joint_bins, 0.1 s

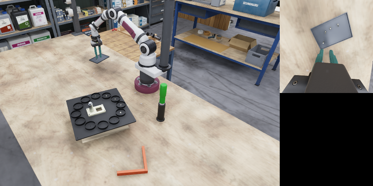R joints 83 54 72 -20 62 8, 56 -502 57, -3 -1 -100, -96 28 3, 20. Camera 798 796 810, -54 -58 -61, -74 67 1

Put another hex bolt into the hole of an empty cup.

131 136 117 127 123 131 64
